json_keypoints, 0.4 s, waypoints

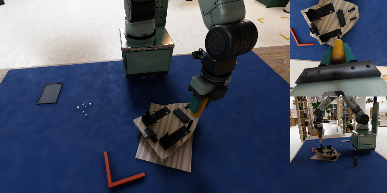R 475 93 248, -1 -1 -100, -29 96 0, 35. Camera 740 -129 633, -65 12 -75, 16 99 2
{"arm": {"points": [475.5, 93.6, 368.4, 482.7, 66.7, 248.5, 467.0, 119.1, 248.3]}}

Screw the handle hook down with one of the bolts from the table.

{"arm": {"points": [477.5, 41.2, 399.7, 479.0, 30.9, 279.7, 475.7, 50.9, 279.7]}}
